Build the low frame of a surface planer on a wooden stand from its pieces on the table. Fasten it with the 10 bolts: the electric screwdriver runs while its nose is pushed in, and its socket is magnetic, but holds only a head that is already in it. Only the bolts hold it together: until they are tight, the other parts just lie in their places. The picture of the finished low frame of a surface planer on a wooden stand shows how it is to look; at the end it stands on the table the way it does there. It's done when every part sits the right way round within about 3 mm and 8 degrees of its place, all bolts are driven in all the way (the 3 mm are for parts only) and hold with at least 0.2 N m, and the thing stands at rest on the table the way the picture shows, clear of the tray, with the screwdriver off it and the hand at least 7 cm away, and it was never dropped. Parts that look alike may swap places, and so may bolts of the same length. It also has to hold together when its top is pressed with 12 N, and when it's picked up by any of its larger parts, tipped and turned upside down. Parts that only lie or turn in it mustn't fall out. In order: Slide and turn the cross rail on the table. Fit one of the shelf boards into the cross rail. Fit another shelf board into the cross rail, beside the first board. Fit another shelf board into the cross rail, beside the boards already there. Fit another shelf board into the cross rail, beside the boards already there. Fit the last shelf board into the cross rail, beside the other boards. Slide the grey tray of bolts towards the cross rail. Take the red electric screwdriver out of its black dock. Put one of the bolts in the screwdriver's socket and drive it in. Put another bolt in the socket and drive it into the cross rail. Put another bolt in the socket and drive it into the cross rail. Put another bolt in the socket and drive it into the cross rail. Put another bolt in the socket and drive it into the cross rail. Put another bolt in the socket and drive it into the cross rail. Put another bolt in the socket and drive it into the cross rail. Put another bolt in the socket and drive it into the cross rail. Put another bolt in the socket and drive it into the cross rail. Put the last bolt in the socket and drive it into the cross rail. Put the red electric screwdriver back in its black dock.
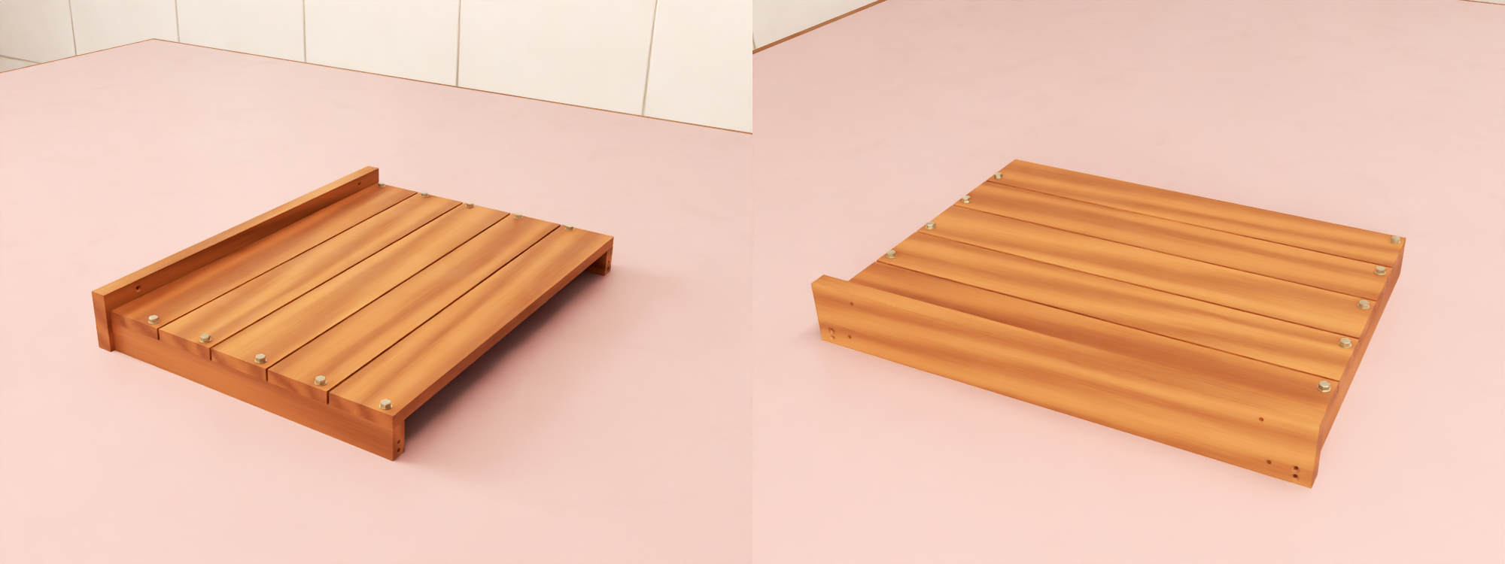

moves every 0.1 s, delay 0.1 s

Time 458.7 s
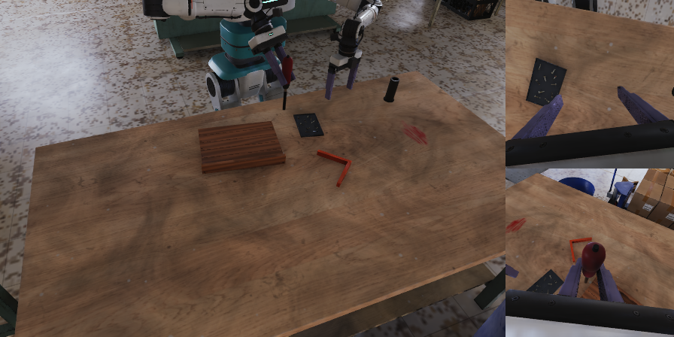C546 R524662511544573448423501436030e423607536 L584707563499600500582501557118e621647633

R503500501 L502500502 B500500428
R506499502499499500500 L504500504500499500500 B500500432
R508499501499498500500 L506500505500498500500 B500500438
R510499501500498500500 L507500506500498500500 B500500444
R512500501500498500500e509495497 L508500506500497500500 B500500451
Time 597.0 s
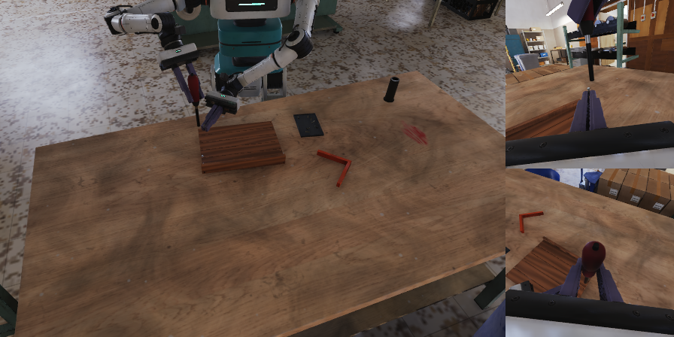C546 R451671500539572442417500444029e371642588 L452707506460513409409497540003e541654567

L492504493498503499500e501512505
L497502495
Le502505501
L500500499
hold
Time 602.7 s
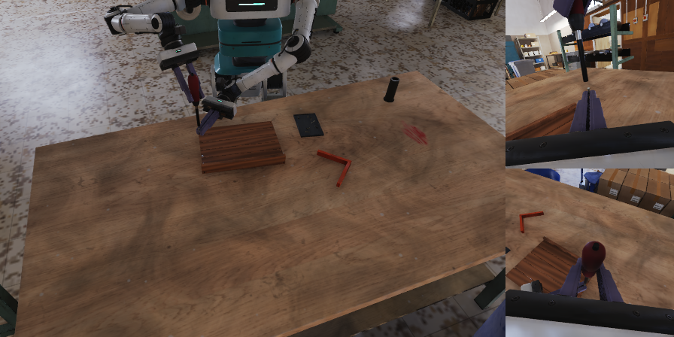C546 R451671500539572442417500444029e371642588 L448708503456510411410499544003e541660569

R499504502
R499505503
R499505502
R499504501
R500502500
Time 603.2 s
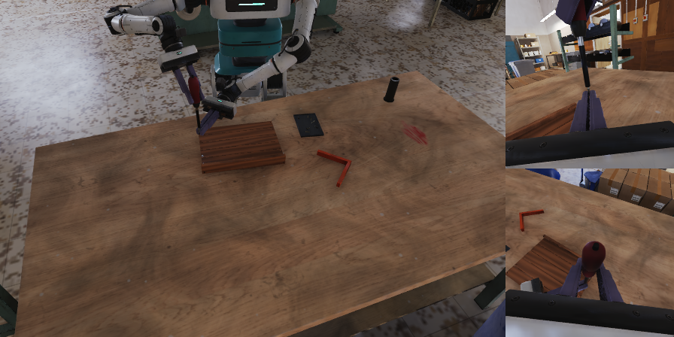C546 R451673501539572442417500444029e370642589 L448708503456510411410499544003e541660569

hold
R500500500
R500501500
R499502500
R500503500
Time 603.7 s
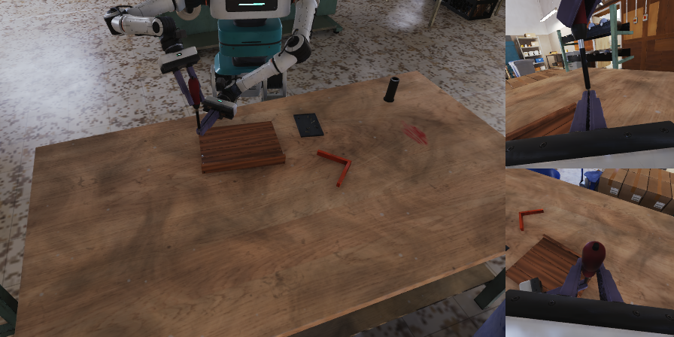C546 R451674501539572442417500444029e370643589 L448708503457511411410499544003e541660569

R499503500
R499503500
R499504500
R500504500 L500498500
R501504500
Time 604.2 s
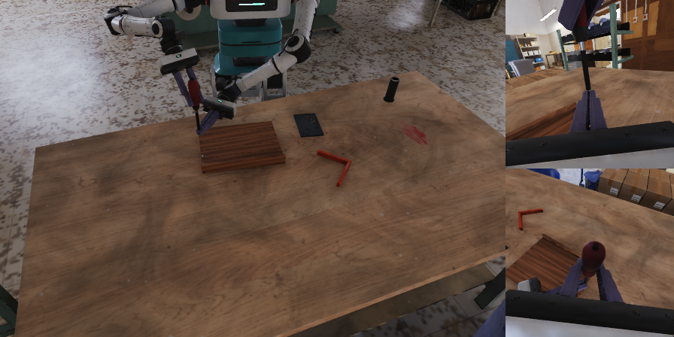C546 R450676501539571442417500444029e370643590 L448709503457511411410499544003e541660569

R501505500 L500497500499500500500
R500505500
R500506500
R500506501
hold
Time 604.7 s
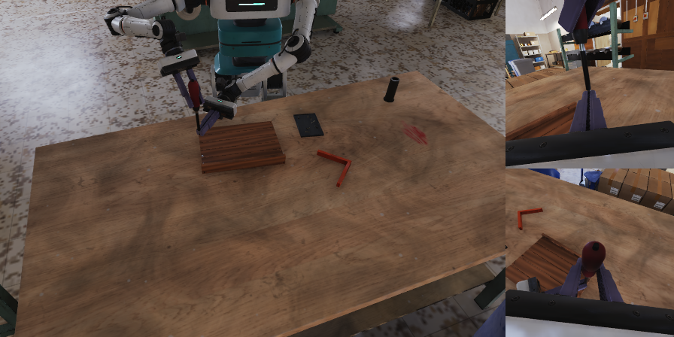C546 R450677500539571442417500444029e370643590 L449709503457512411410499544003e541660569

R501504502
hold
hold
hold
R500503501
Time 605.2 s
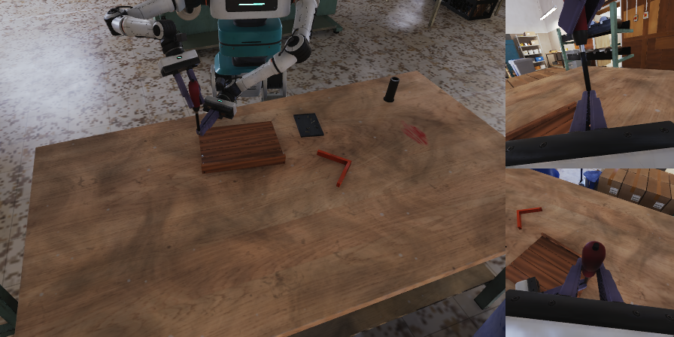C546 R450677501539571441417499444029e370643590 L448709503457512411410499543003e541660569

R501501501 L500498500
R501500501
R500499500500500500500 L500500500500500500500
hold
hold
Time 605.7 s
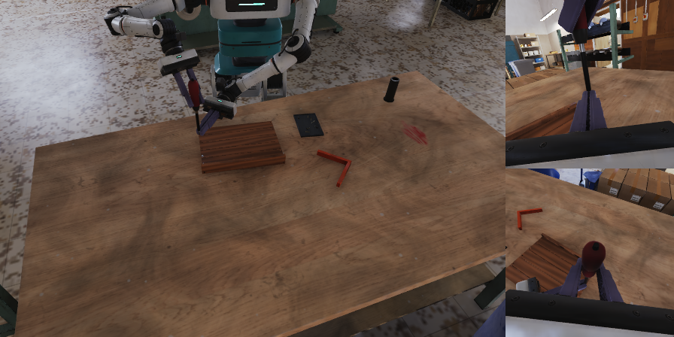C546 R450676501539571441417499444029e370643590 L448708503456511411410499544003e541660569

hold
hold
hold
hold
hold
hold
hold
hold
R500500500
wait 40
L500499500500500500515
L500499500500500500513
hold
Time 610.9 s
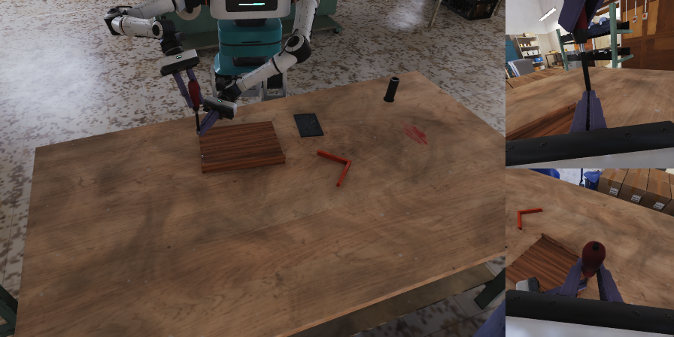C546 R450676501539571442417499444029e370643590 L448709503456512411410499544003e541660569

hold
hold
hold
L501501502
L502501504e504504501
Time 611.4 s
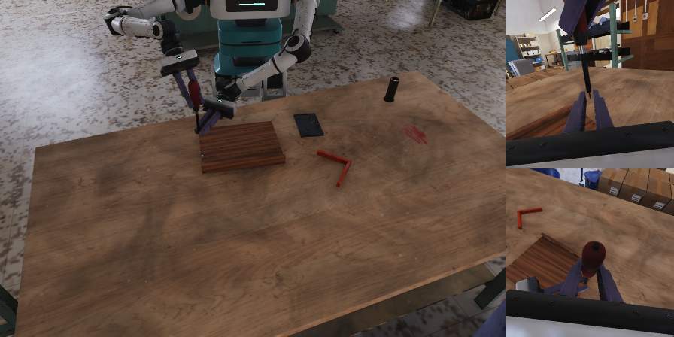C546 R450677501539571442417499444029e370643590 L448708503456511411410499544016e541660569

L505501506
L508501507502500499500e513503500
R500501501 L511501504506500497497
R501505501 L516503499509500496509
R501510500 L517506494512500494500
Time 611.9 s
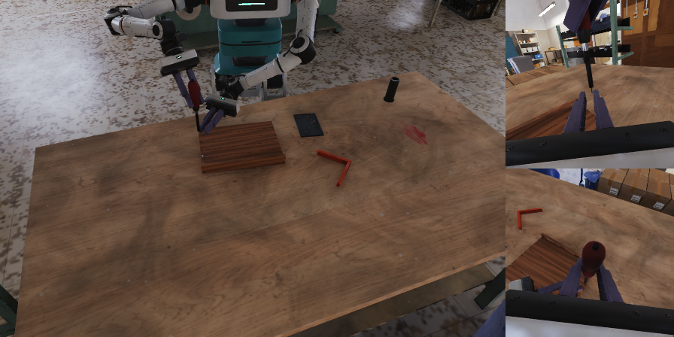C546 R450677501539571442417499444029e370643590 L452709505457516411410500544016e546660568

R501516500 L516510489515500493500
R501521500 L511515487516500492500
R500523500 L505520486515500493497
R500521500 L499523487513500494496
R500515500500500499500 L496522490509500496509
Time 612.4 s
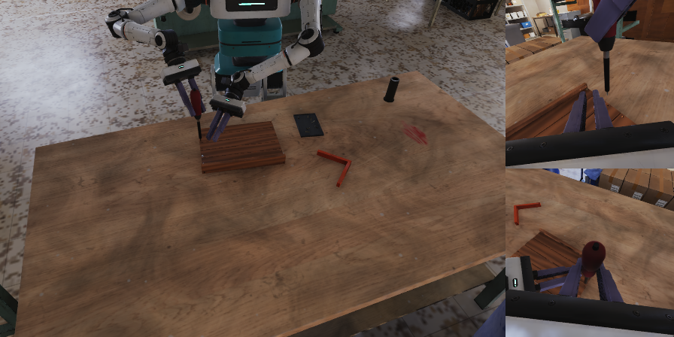C546 R451687500539571442417499444029e370646591 L459716500461544419410500544015e551651565

R500509500 L497519494505500498500
R499504501 L499515499502500499500
R500502501 L500509501
L500505501
L500504500501500500497
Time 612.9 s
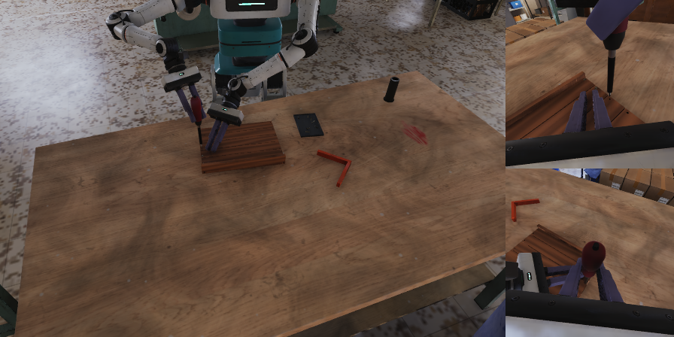C546 R451692500540571442417500444029e370648592 L457725497463552424410500544014e546653566

L500504501501500500496
L500504501501500499509
hold
L501504500501500500497
L501504500501500500497
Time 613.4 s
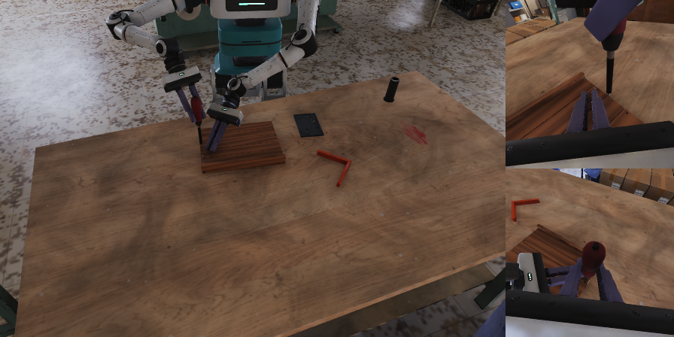C546 R451692501539571442417500444029e370648592 L457725497463553424410500544013e546653566

hold
L501504501
L501504501501499500497
hold
hold
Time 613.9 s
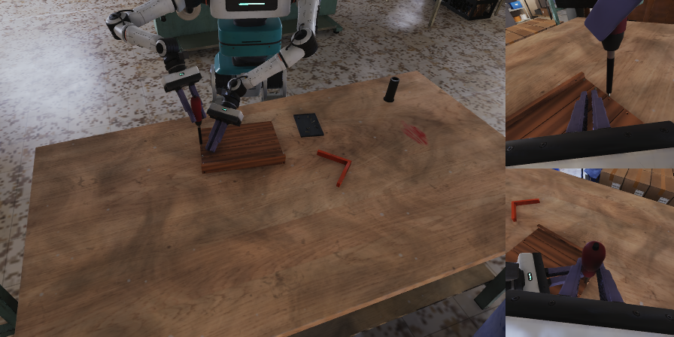C546 R451692501540571442417500444029e370648592 L457725497463552424410500544009e546653566

L501504501501500499497
hold
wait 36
R500500500
R500502500
R500504500
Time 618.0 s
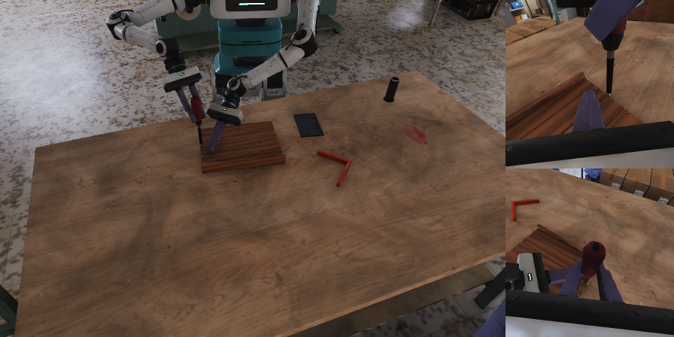C546 R451692501539571442417500444029e370648592 L457725497463553423410500544000e546653566

R500504500
R499503500
R499503500
R499503500
R500502501
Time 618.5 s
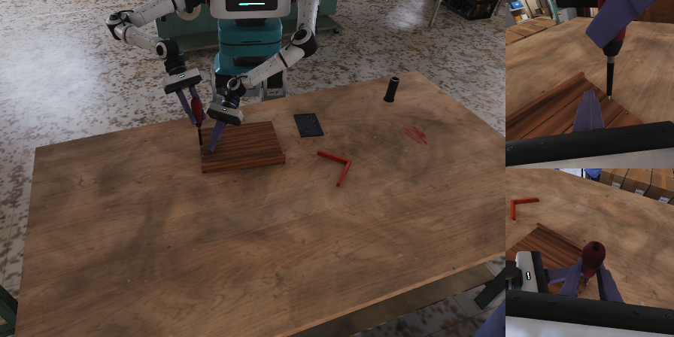C546 R451694501540571442417500444029e370648592 L457725497463553423410500544000e546653566

hold
R500500500
hold
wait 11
R500501500
R500503500
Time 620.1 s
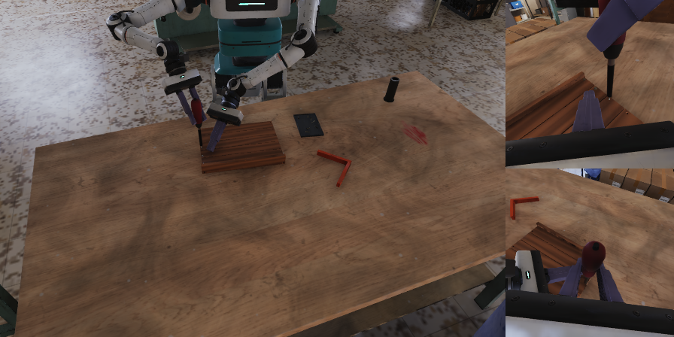C546 R451695501540571442417500444029e370648592 L457725497463553424410500544000e546653566

hold
hold
hold
hold
Re501504500
hold
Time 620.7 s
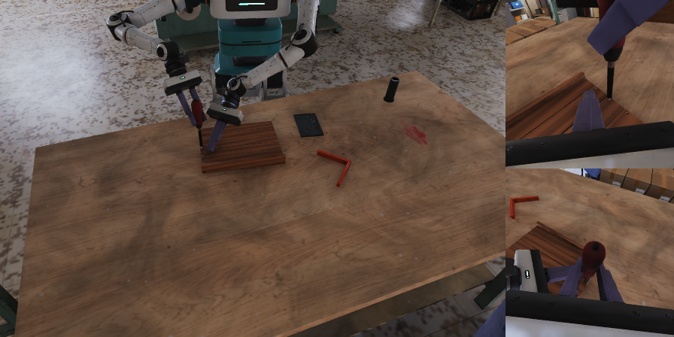C546 R451695501539571442417500444029e370649592 L457725497463553424410500544000e546653566

hold
hold
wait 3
L501504500500500500500
hold
L502504500501500500500
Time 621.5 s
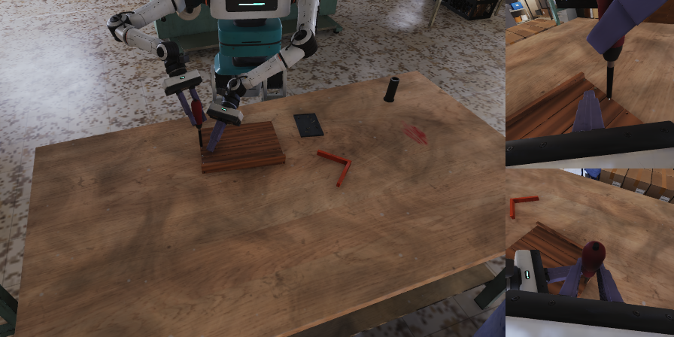C546 R451695501540571442417500444029e370650592 L457725497463552423410500544000e546653566

hold
hold
L501504501
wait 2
R500502499
R500504499
R500504500
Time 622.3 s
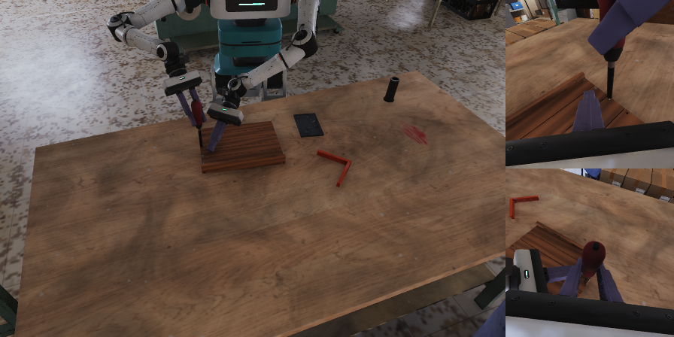C546 R451696501540571442417500444029e370650592 L457725497462552423410500544000e546653566

R499503500
R499504500
R500506500
R500506499
R500506499
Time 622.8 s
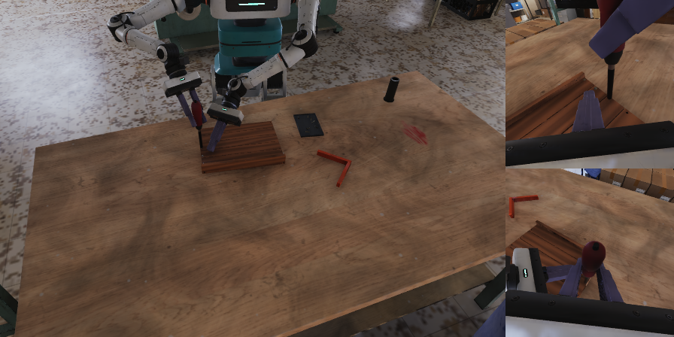C546 R451697501540571441417500444029e370650593 L457725497462552423410500544000e546653566

hold
R500507500
hold
hold
hold
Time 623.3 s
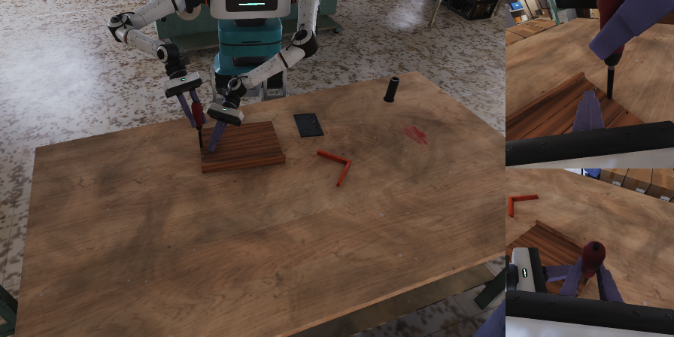C546 R451697501539571441417500444029e370651593 L457725497462552423410500544000e546653566

R500507499
hold
hold
R500507499
hold
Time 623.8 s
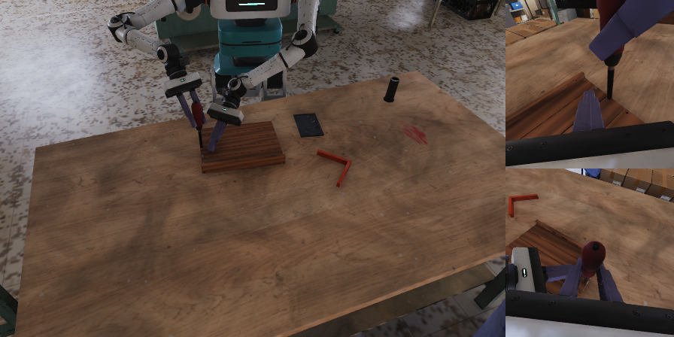C546 R451698501540571441417500444029e370651593 L457725497462552423410500544000e546653566

hold
R499507500
hold
R500507499
R500508499
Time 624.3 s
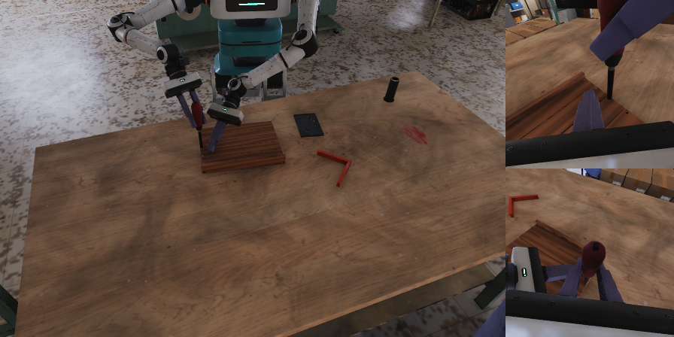C546 R451698501540571441417500444029e370651593 L457725497462552423410500544000e546653566

hold
hold
hold
R500508499
hold
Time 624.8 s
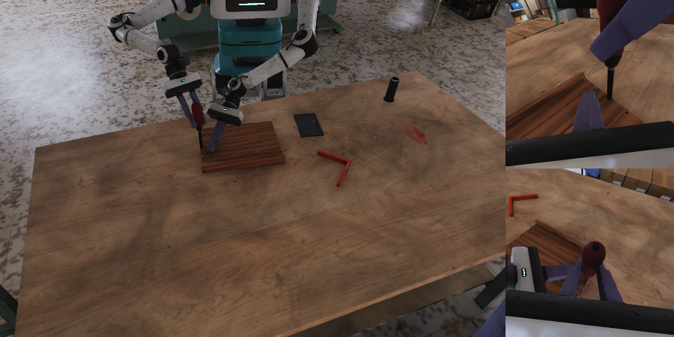C546 R451698501540571441417500444029e370651593 L457725497462552423410500544000e546653566

R499509499
hold
hold
hold
hold
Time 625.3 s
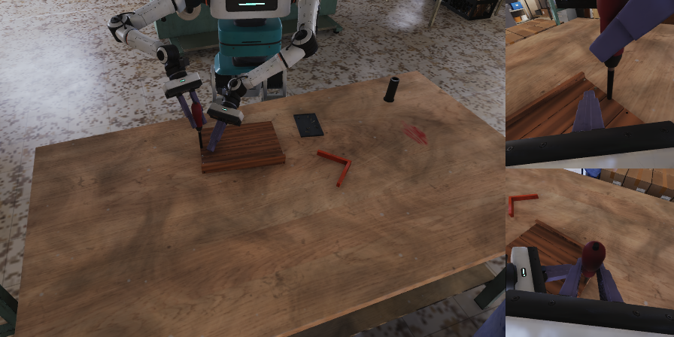C546 R451698501540571442417500444029e370651593 L457725497462552423410500544000e546653566

hold
hold
hold
hold
R500509500
